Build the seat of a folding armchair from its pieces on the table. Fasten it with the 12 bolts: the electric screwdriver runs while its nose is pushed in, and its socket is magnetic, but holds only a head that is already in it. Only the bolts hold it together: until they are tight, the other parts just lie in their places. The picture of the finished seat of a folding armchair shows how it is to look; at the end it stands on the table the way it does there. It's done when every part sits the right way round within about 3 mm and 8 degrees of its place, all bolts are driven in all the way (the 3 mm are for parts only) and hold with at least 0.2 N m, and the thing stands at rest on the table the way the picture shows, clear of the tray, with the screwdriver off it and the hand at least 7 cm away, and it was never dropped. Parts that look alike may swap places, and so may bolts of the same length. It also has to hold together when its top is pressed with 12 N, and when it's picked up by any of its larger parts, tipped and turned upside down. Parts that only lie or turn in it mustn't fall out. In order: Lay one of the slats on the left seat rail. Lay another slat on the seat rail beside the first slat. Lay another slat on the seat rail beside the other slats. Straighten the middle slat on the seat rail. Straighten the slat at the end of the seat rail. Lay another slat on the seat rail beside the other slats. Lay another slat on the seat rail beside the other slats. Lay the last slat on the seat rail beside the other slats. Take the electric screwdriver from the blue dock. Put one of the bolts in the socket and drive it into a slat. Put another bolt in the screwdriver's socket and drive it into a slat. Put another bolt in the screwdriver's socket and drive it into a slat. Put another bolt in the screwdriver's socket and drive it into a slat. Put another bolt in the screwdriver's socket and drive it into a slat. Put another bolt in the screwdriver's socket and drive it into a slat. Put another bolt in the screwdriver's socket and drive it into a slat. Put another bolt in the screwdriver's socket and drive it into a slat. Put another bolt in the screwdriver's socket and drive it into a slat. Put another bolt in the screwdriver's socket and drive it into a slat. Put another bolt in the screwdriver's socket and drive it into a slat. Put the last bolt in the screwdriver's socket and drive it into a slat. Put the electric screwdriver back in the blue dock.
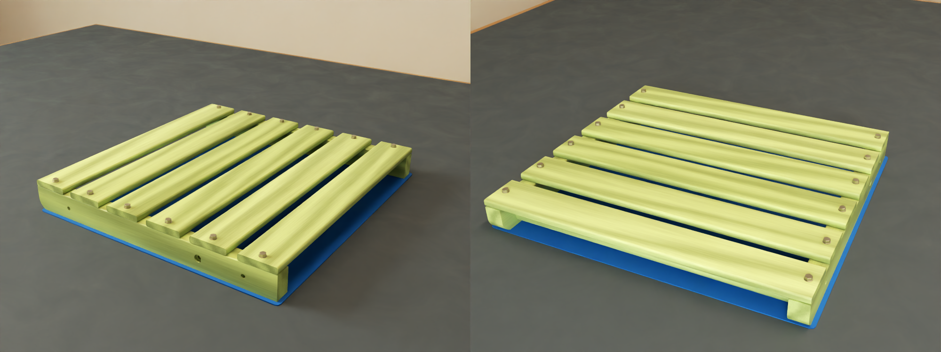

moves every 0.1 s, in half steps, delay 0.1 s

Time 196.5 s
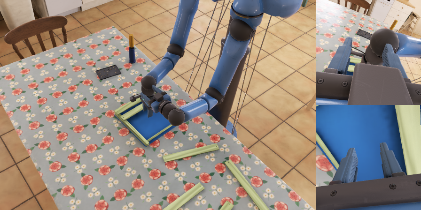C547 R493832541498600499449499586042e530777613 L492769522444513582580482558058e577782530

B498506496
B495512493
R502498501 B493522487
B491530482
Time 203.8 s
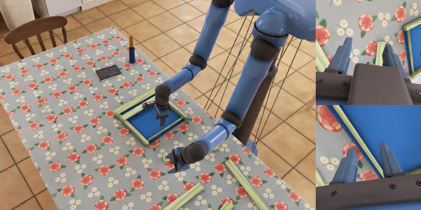C547 R510832526498600499465500594042e560777589 L520813439463590521475469592058e590778487

L526552414485466458500
L524548419485468460500
L522546425486468464500
L517534444490476472500
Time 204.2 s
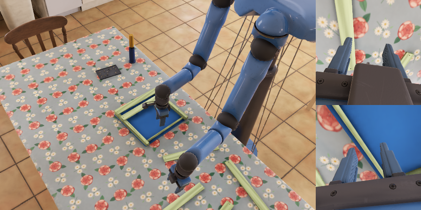C547 R510832526498600499465500594042e560777589 L526824421488599505446490583058e582771478

L510520465493484481500
L505510483
L502504494497498497500
L500498500
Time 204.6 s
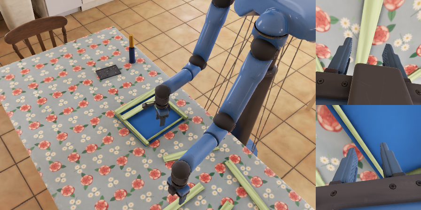C547 R510832526498600500465500594042e560777589 L528829414500600500437500577058e579768475

hold
hold
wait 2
L500500500
hold
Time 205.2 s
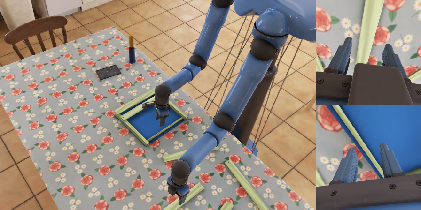C547 R510832526498600499465500594042e560777589 L528829414500600499437501577058e579768475

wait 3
L502502501
L505516504
L508532507500502500500
L513548512
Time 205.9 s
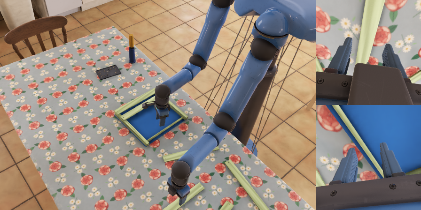C547 R510832526498600499465500594042e560777589 L529832414500600499437501578058e580769476

L514560515500502500500
L511558512
L506546508
L503536503
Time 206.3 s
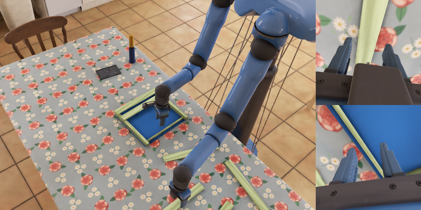C547 R510832526498600499465500594042e560777589 L531844417500600500438500578058e581770477

L502528501
L502518501
L500512500
L500510500
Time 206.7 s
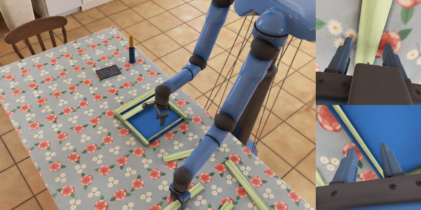C547 R510832526498600499465500594042e560777589 L531849417500600499438500578058e581770476

L501508498
L501506498
L500504500
hold
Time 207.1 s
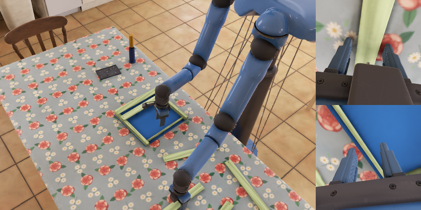C547 R510832526498600500465500594042e560777589 L531851417500600499438500578058e580769476

hold
L500500500500500500467
hold
hold
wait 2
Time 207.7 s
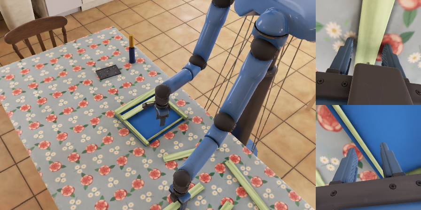C547 R510832526498600499465500594042e560777589 L531851417500600500438500578040e580769476

hold
hold
hold
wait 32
R498494501496500499500 L500492500
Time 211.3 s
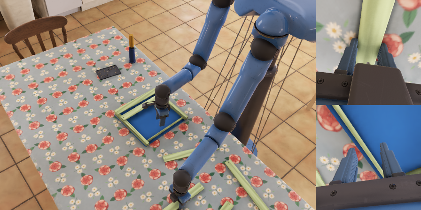C547 R510832526498600499465500594042e560777589 L531851417500600500438500578039e580769476

R486478506488502492500 L499472502
R474460511477504485516 L497448510501504502500
R462442514465508479500 L488430528505514510500
R458428517456508474500 L478426552509524517500
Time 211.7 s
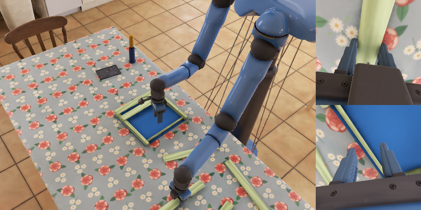C547 R504824528508598482469519593042e556778594 L530841419496600501442497581039e583772480

R456420520454508472500 L473438577511536526500
R456418522452508471500 L468452595514544531500
R454418520452510471500 L466462600516546532500
R453418519454510472500 L465466602517548534500
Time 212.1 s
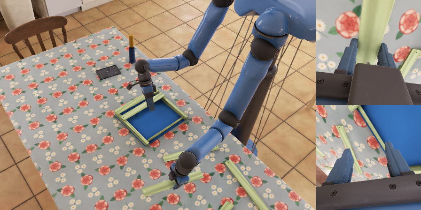C547 R494806533525582448484556581058e548776601 L524829438478596514471480594039e590779489

R451416519454508472500 L465466602517548534500
R451412519452508471500 L465462604517548534500
R451412519452508471500 L464462606517546534500
R450412521452508471500 L466462607517546534500
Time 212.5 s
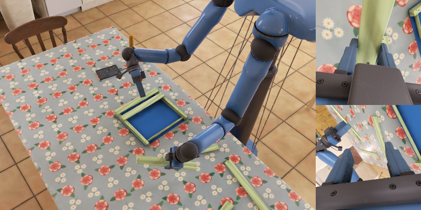C547 R483787537536551422503583556058e537772606 L516822461463586535512467594039e594782496

R451414523456508474500 L468458607517548534500
R456422520461508476500 L468458607517548534500
R466442515470506483500 L469458605516548536500
R481466509480504490500 L469460604517546534500
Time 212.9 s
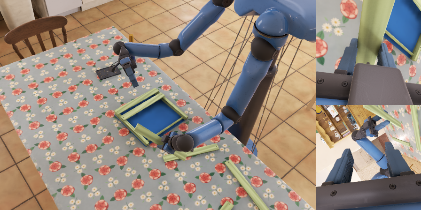C547 R474771541537520409521593529058e530767610 L509813484460570559553466578039e594783500

R493484504491502495500 L472464600516544532500
L477468591514542529500
L484474568510532524500
L490484541506518514500
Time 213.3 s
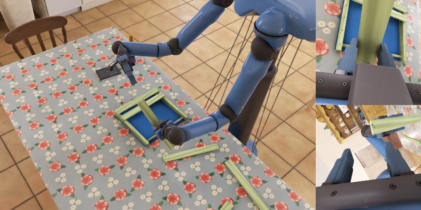C547 R473769542537515408524594525058e529767610 L504806503467556576579473555039e590782502

L497492518504508507500
hold
hold
hold
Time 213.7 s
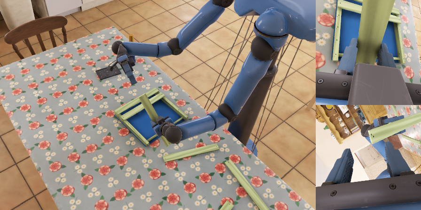C547 R473769542537516408523594525058e529767610 L504805506468554578582475551039e590782502

hold
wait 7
L498500506499496498500
L494506519497484489500
L490512535492472479500
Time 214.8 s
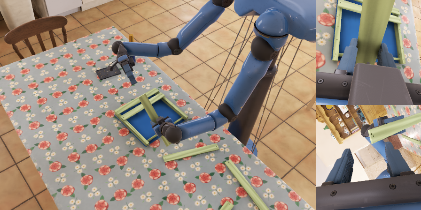C547 R473769542537516408523594525058e529767610 L503805506466555576580474554039e591783504

L483516551488460471500
L480518561486450464500
L483520564484446462500
L487520565484444462500
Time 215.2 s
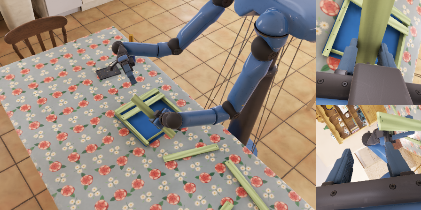C547 R473769542537516408523594525058e529767610 L499809518460571558550464579039e597785512

L487520565484444462500
L486522567484444462500
L486522567486446462500
L487522565486446462500
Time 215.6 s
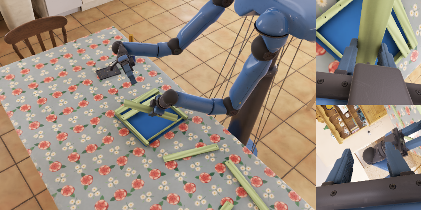C547 R473769542537516408523594525058e529767610 L497814531463586534508466594039e595785516

L487520565484446462500
L487518565484446462500
L489516564486446462500
L493514558487452465500
